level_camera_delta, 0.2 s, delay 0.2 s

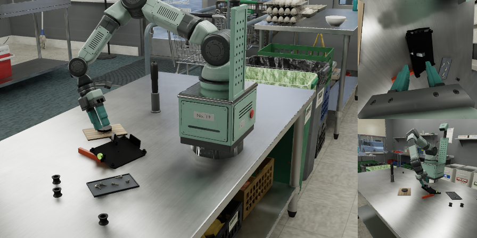R -294 603 1576, 37 87 -32, 66 -49 -58, 43. Camera 713, -1 35 94, 100 2 0

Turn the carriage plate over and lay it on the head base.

R524501498524501527500
